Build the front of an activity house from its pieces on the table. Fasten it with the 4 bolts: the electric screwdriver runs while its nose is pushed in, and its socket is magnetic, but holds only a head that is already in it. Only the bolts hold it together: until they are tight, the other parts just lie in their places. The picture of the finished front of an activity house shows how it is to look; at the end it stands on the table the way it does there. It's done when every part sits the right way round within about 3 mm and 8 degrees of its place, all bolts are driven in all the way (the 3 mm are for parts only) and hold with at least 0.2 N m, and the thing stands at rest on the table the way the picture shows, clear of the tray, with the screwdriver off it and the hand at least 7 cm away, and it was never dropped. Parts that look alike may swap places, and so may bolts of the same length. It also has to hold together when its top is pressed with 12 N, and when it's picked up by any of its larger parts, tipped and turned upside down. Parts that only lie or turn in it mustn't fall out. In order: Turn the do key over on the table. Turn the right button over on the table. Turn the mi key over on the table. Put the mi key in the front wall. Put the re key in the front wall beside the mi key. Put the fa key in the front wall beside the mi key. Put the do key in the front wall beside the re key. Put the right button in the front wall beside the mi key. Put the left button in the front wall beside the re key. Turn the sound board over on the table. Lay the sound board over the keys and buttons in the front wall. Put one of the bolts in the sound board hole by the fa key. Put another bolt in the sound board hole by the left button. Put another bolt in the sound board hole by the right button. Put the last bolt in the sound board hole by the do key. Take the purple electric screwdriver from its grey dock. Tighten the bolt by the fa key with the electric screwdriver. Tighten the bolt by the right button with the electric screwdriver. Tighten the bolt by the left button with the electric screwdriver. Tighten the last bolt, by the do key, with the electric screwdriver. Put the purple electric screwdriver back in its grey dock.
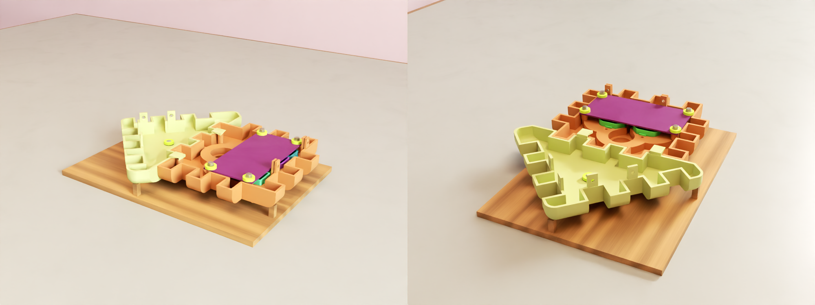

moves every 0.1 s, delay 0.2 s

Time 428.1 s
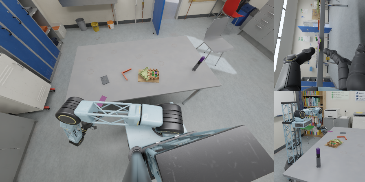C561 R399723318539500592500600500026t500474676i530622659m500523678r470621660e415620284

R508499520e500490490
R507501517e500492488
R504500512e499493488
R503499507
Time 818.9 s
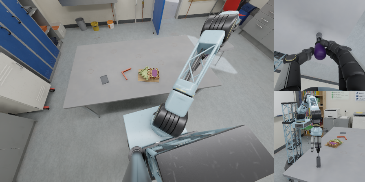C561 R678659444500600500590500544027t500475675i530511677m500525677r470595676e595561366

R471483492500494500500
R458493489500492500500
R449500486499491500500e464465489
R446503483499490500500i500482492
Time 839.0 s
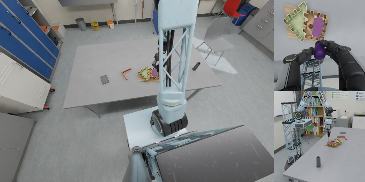C561 R551670408510599499599490509026t500474675i530510677m500524677r470595676e519516334

R482505502498500488500
R482506502498500488500
R482507503498500488500
R482507502497500488500
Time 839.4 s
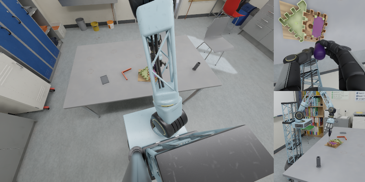C561 R544671409527596497596473509026t500474675i530510677m500524677r470595676e502521334

R484507501497500488500
R486507501498500489500
R491503501499500493500
R497499501499500496500
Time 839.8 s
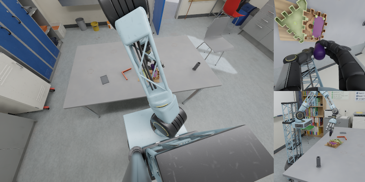C561 R538673410543590494590458510027t500474675i530510677m500524677r470595676e486529334

R501495500
R500493501
R500493501
R500494501
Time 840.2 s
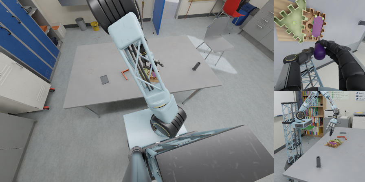C561 R537672410546589494589455510027t500474675i530510677m500524677r470595676e483530334

hold
hold
hold
hold
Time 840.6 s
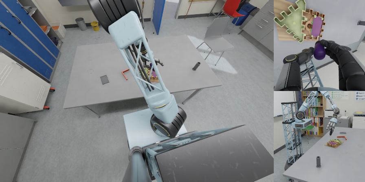C561 R537670410546589494589455510027t500474675i530510677m500524677r470595676e484530333

hold
hold
hold
hold
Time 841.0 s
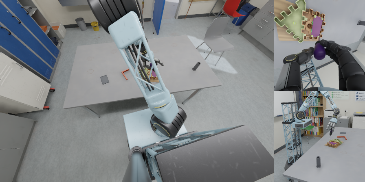C561 R537670410546589494589455510027t500474675i530510677m500524677r470595676e484530333

hold
hold
hold
hold
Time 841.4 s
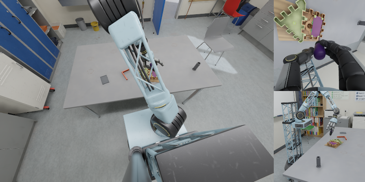C561 R537670410546589494589455510027t500474675i530510677m500524677r470595676e484530333

hold
hold
R501498500500500501500
R502496499500500502500
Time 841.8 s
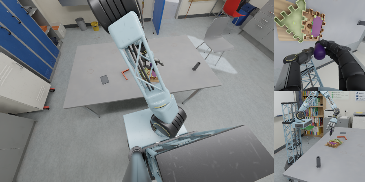C561 R537670410546589494589455510027t500474675i530510677m500524677r470595676e484530333

R505494497501500506500
R508492496502500511500
R511490495503500516500e544475492
R513489493503500521500e548475491
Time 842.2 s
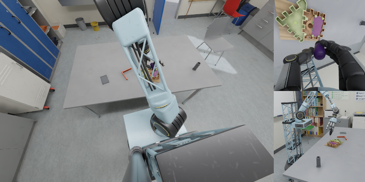C561 R539668409538592495592463510027t500474675i530510677m500524677r470595676e492524332

R513490494503500521500
R512492496503500519500e543485495
R509494497502500514500
R505496497501500509500
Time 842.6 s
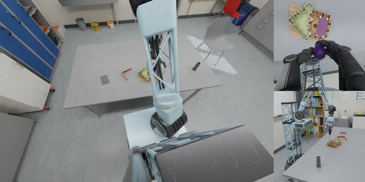C561 R543665407510600499599490509027t500474675i530510677m500524677r470595676e511516329

R503497498501500505500
R501498499
hold
hold
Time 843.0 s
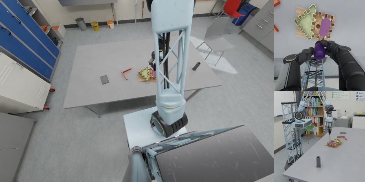C561 R544664406501600500600499509027t500474675i530510677m500524677r470595676e517514328

hold
hold
hold
Ri500487495
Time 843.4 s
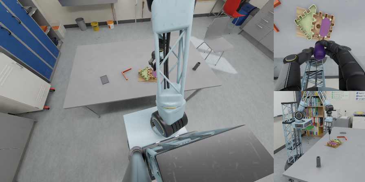C561 R544664406501600500600499509027t500474675i530510677m500524677r470595676e517514328

hold
hold
hold
hold
